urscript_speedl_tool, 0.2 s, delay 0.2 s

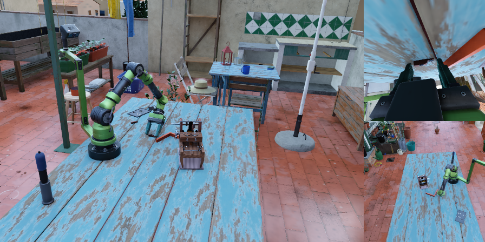R -149 790 1598, -23 76 -61, 93 -1 -36, 58. Camera 811, 2 40 92, 100 -4 0

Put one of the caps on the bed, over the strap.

speedl(in_tool([-0.002, -0.003, 0.007, -0.02, 1.03, -0.03]), a=5)
rq_move(96)
